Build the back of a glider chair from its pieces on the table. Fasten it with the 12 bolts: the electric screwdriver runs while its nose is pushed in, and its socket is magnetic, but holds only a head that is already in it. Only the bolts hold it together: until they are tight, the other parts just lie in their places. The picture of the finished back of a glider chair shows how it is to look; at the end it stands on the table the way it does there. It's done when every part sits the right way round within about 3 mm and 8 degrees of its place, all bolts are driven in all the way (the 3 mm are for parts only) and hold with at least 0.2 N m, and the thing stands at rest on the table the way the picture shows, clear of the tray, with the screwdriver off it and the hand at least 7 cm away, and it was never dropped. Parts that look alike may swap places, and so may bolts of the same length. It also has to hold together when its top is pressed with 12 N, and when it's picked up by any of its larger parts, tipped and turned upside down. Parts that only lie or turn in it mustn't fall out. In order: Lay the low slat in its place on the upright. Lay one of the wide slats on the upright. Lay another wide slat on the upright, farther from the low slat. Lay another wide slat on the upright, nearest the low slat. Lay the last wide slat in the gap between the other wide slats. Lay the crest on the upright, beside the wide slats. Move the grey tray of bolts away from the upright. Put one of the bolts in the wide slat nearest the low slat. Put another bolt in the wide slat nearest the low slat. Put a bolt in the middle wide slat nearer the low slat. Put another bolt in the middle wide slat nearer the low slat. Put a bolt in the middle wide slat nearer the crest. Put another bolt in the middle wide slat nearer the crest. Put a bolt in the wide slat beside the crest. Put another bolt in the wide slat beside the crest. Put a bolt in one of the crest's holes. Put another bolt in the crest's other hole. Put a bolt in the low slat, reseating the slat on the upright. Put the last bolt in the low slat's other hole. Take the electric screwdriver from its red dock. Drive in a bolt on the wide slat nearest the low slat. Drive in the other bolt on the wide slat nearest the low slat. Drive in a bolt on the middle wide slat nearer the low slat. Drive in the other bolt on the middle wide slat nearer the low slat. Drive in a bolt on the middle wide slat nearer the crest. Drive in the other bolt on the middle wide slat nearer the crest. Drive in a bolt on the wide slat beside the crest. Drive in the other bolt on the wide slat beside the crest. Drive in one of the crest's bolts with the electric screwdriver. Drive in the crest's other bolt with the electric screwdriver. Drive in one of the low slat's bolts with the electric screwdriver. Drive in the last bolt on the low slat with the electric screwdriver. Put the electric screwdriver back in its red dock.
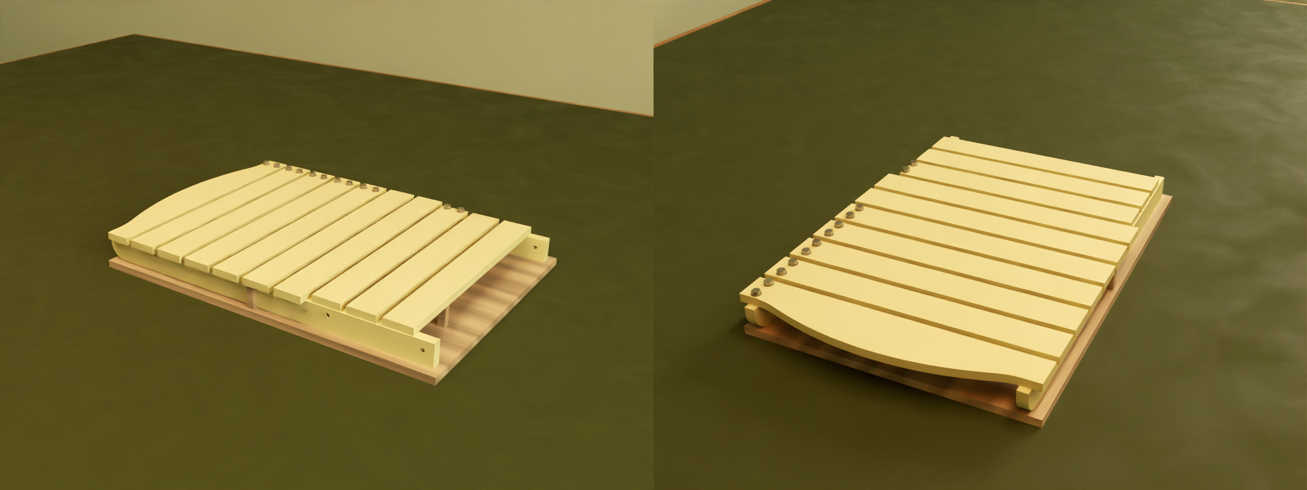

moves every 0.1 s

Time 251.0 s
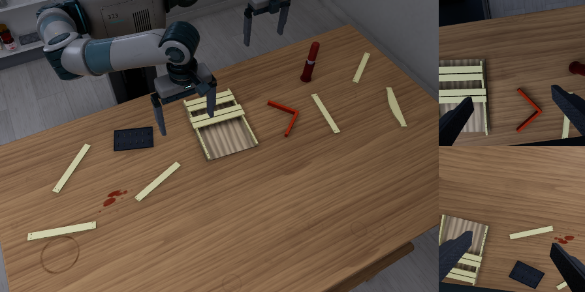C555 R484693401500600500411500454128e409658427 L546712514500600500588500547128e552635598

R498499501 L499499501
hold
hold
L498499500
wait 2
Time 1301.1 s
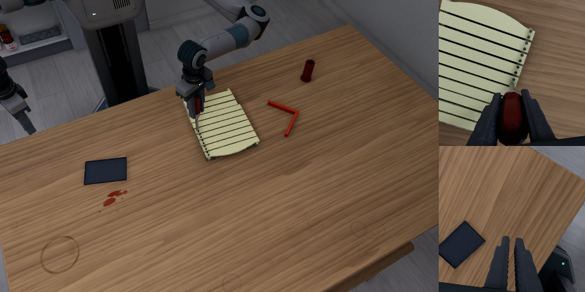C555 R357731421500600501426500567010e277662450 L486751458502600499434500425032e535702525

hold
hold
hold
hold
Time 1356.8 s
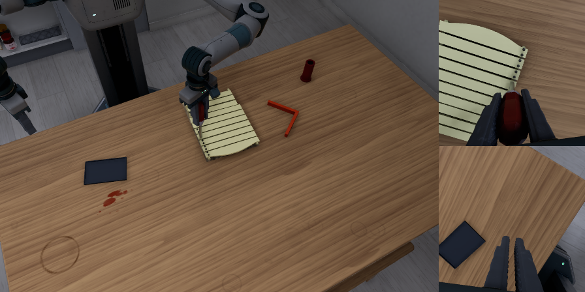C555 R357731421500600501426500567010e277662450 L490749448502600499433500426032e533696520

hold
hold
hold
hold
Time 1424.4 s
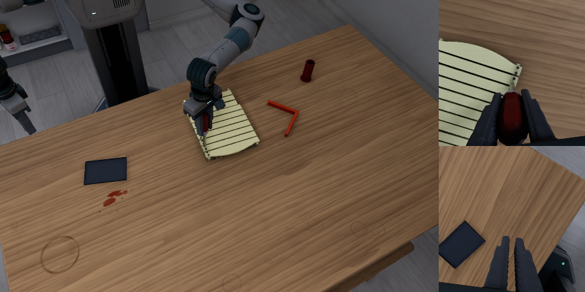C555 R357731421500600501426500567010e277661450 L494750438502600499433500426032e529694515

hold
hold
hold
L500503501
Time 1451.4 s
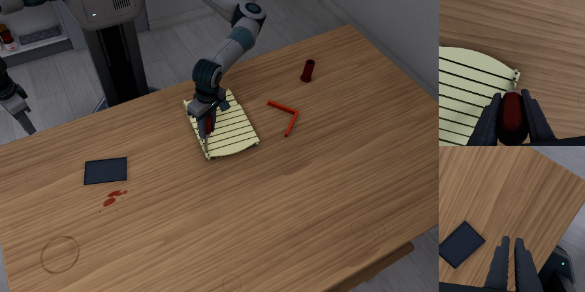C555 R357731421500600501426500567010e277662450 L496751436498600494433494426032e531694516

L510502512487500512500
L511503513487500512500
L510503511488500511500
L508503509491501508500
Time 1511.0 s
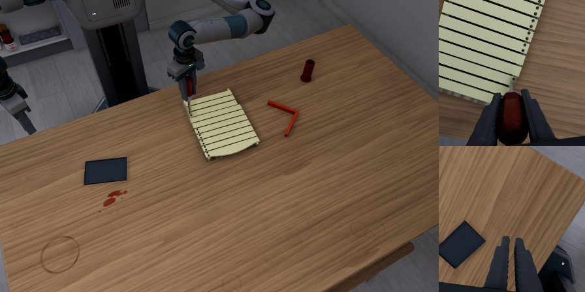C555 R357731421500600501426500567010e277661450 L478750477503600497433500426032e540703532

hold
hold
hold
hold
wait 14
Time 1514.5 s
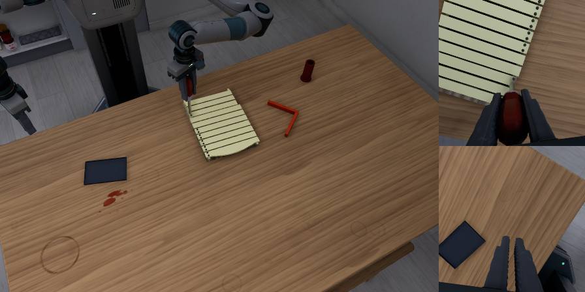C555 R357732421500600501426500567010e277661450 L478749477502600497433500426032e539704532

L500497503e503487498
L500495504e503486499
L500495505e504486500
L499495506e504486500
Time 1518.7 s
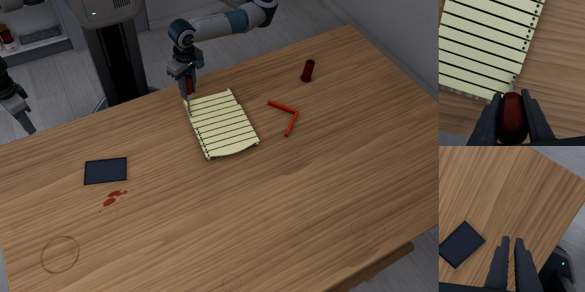C555 R357731421500600501426500567010e277661450 L478748478502600499433501426032e542694532

hold
L500501501
hold
L500501502
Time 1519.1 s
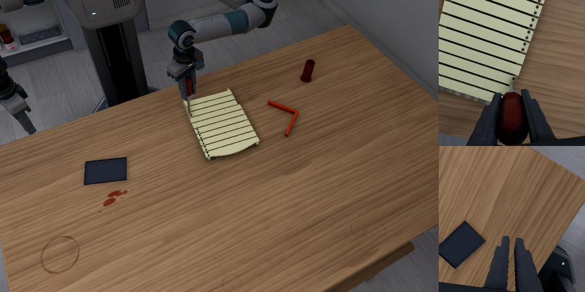C555 R357731421500600501426500567010e277661450 L478749477502600498433500426032e542694532

hold
hold
L501500501
hold
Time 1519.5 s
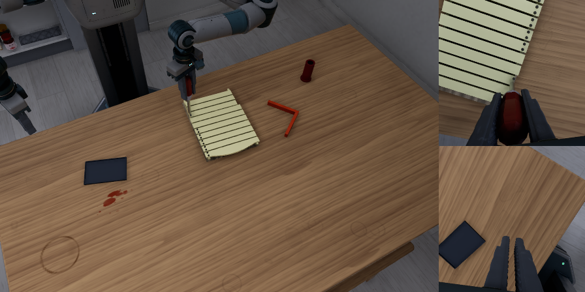C555 R357731421500600501426500567010e277661450 L478749477502600498433500426032e542694532

hold
hold
hold
L501499502
hold
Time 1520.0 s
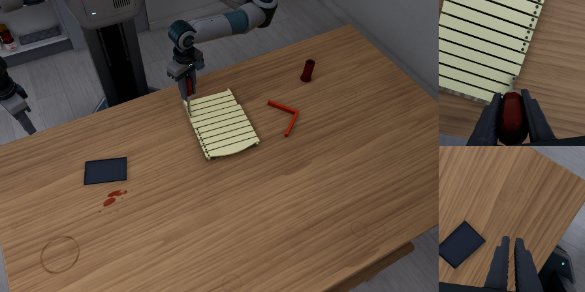C555 R357731421500600501426500567010e277661450 L478749477502600498433500426032e542694532

L501500502
hold
L501500501
L501499501
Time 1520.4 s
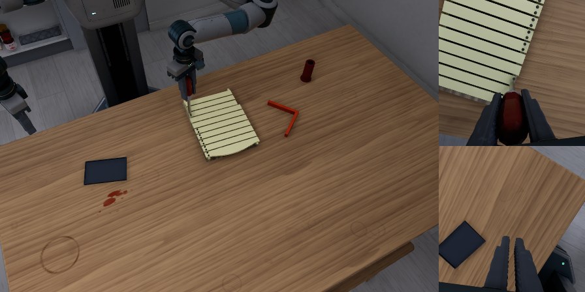C555 R357731421500600501426500567010e277661450 L478749477502600498433500426032e542694532

hold
L501500501
hold
hold
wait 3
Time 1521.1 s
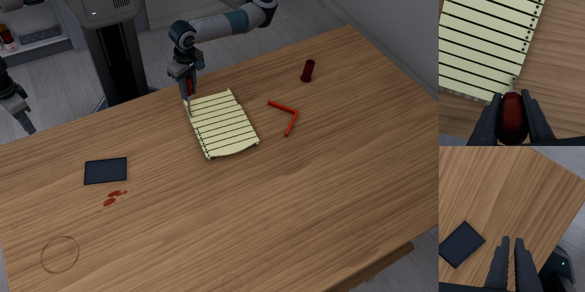C555 R357731421500600501426500567010e277661450 L478749477502600499433500426032e542694532

Le494527500
hold
hold
hold
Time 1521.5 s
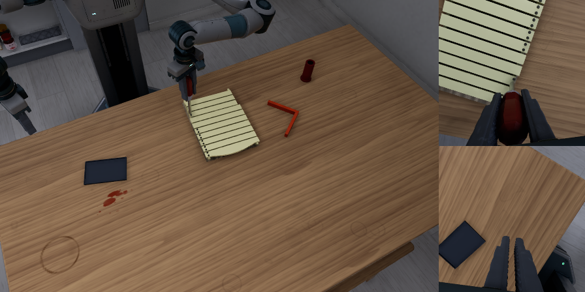C555 R357731421500600501426500567010e277661450 L478749477502600499433501426032e540701532

hold
L500498501
hold
hold
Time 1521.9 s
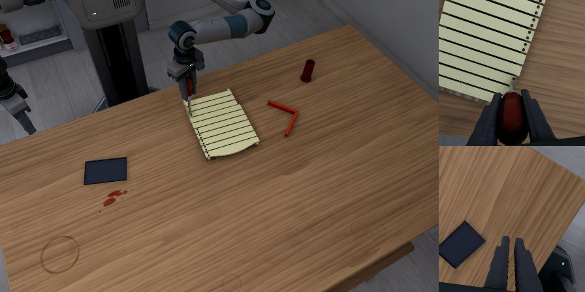C555 R357731421500600501426500567010e277661450 L478749477503600499433501426032e540701532

hold
hold
hold
hold
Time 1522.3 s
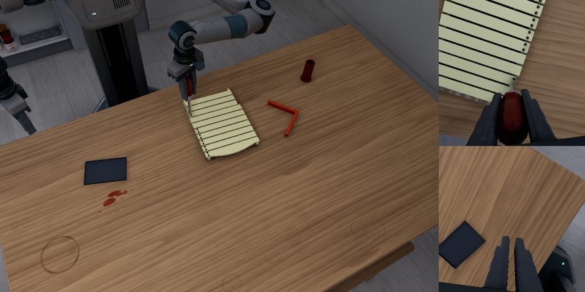C555 R357731421500600501426500567010e277661450 L478749477503600499433501426032e540701532

hold
hold
hold
hold
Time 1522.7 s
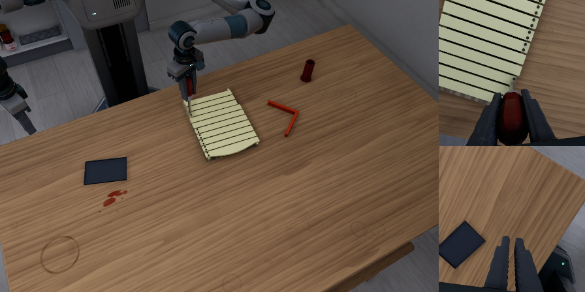C555 R357731421500600501426500567010e277661450 L478749477503600499433501426032e540701532

hold
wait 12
L501500501
L501502501
L501504501
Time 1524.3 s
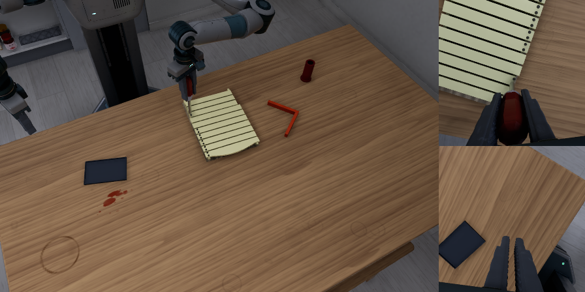C555 R357731421500600501426500567010e277661450 L478749477502600499433501426032e540701532

L500505501
L500503501
hold
hold
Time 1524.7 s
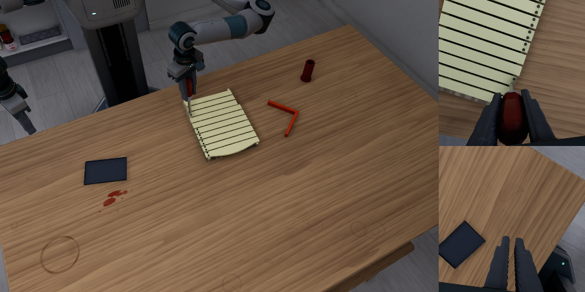C555 R357731421500600501426500567010e277661450 L478750477503600499433501426032e540701532

L501503501
hold
hold
L500502501499500500500
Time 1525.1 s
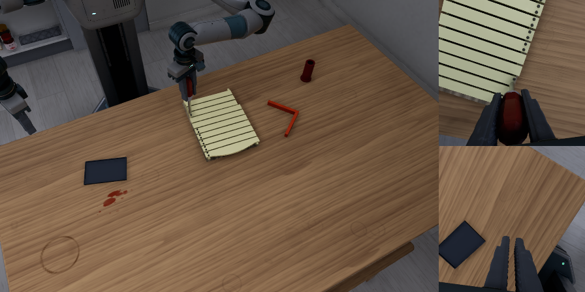C555 R357731421500600501426500567010e277661450 L478750477502600499433501426032e540701532

hold
L500503501
hold
hold
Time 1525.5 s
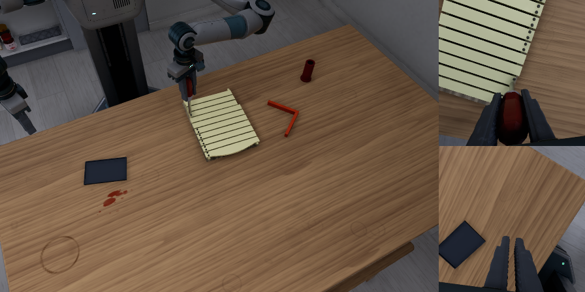C555 R357731421500600501426500567010e277661450 L478750477503600499433501426032e540701532

hold
hold
hold
hold
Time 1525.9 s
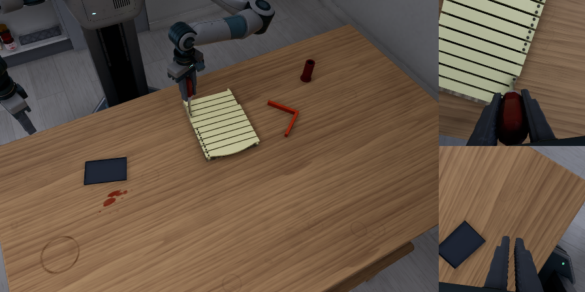C555 R357731421500600501426500567010e277661450 L478750477503600499433501426032e540701532

hold
L500503501
hold
hold
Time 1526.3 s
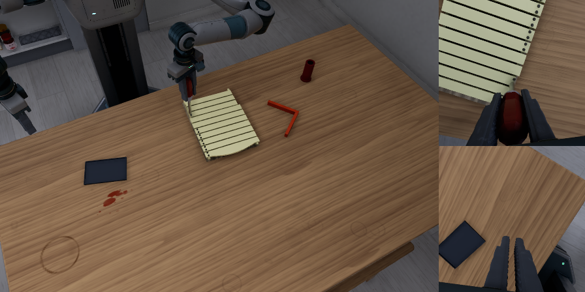C555 R357731421500600501426500567010e277661450 L478750477503600499433501426032e540701532

hold
hold
hold
hold
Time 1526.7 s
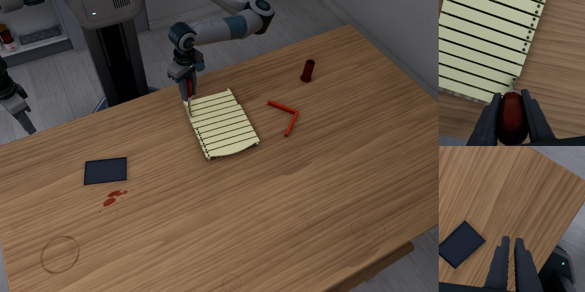C555 R357731421500600501426500567010e277661450 L478750477503600499433501426032e540701532

hold
hold
Le494520501
hold
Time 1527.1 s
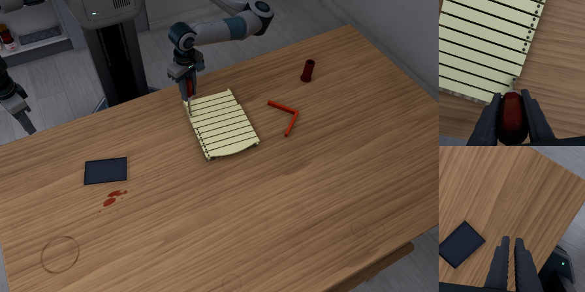C555 R357731421500600501426500567010e277661450 L478750477503600499433501426032e540703532

hold
hold
hold
hold
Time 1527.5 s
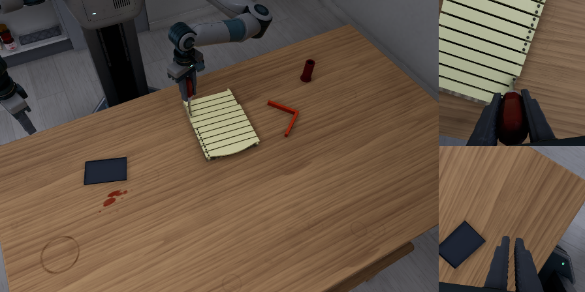C555 R357731421500600501426500567010e277661450 L478751477503600499433501426032e539706532

hold
hold
hold
hold
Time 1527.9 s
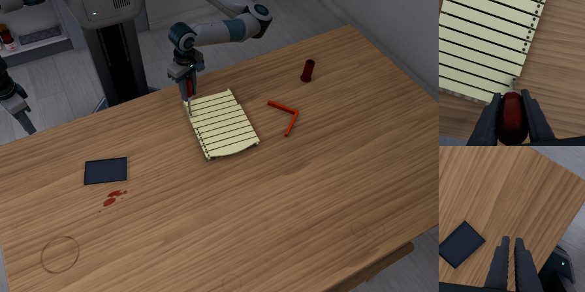C555 R357731421500600501426500567010e277661450 L478751477503600499433501426032e539706532

hold
hold
hold
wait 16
L501502501
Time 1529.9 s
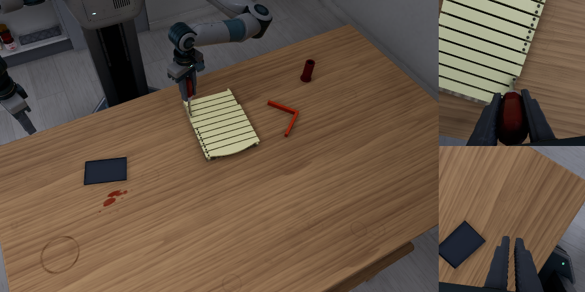C555 R357731421500600501426500567010e277661450 L478751477503600499433501426032e539706532

L501503501
hold
hold
hold
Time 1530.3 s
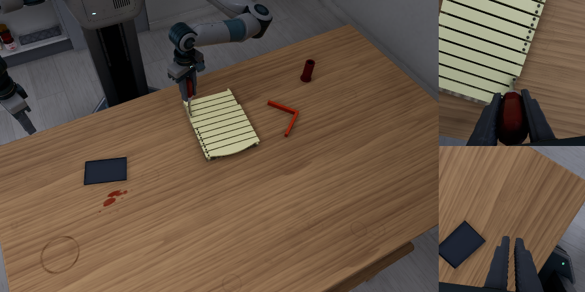C555 R357731421500600501426500567010e277661450 L478751477502600499433501426032e539706532

hold
L500503501
hold
hold
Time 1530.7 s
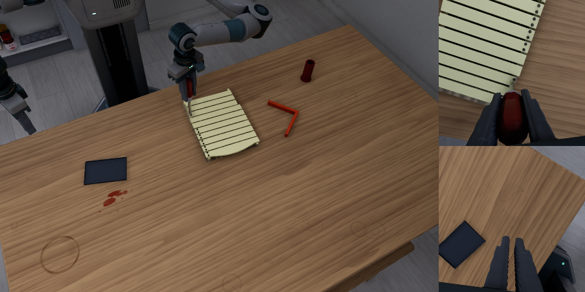C555 R357731421500600501426500567010e277661450 L478751477503600499433501426032e539706532

hold
hold
hold
L500503501
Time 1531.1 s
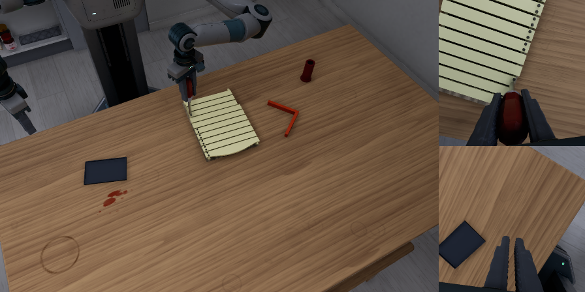C555 R357731421500600501426500567010e277661450 L478751477503600499433501426032e539706532

hold
hold
hold
hold
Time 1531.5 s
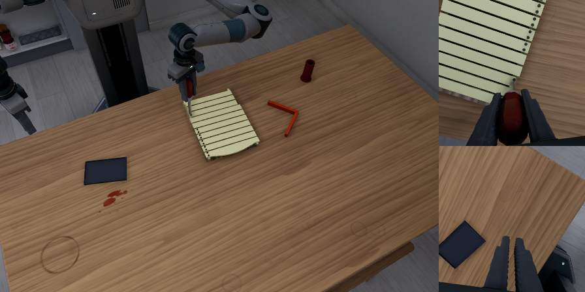C555 R357731421500600501426500567010e277661450 L478751477503600499433501426032e539706532

hold
L500503501
hold
hold
hold
hold
hold
hold
hold
L500503501
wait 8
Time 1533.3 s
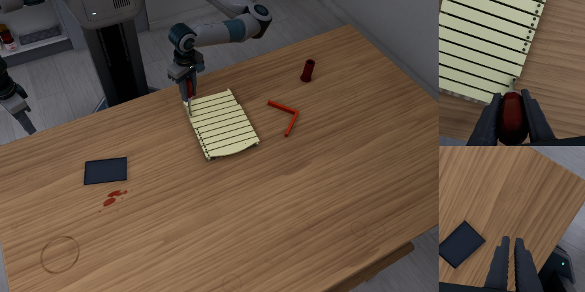C555 R357731421500600501426500567010e277661450 L478751477503600499433501426032e539706532

Le495516502
hold
hold
hold
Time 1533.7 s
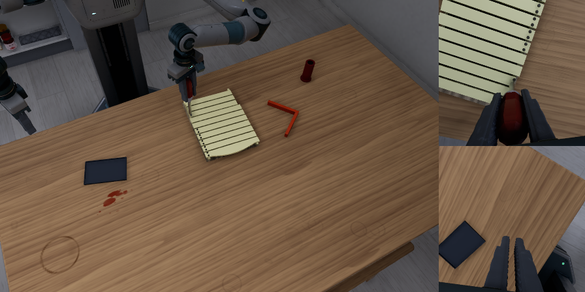C555 R357731421500600501426500567010e277661450 L478751477503600499433501426032e537710532

hold
hold
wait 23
L501501501e502497501
L501500501498500501500e506493504
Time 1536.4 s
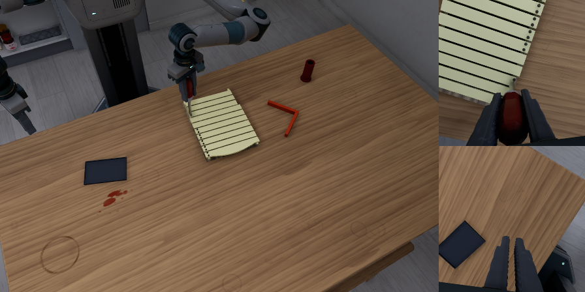C555 R357731421500600501426500567010e277661450 L478751477503600499433501426032e537709532

L503499504496500503500e512492513
L505500507493500506500e517495526
L508500510489500509500
L510501511487500511500
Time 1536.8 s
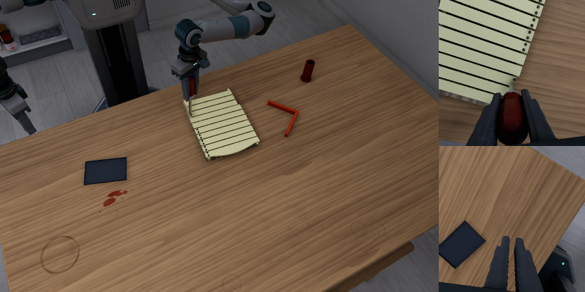C555 R357731421500600501426500567010e277661450 L480751479496600492433491426032e543707540

L511502512486500512500
L510503511488500511500
L508503509490500508500
L505502506493500505500
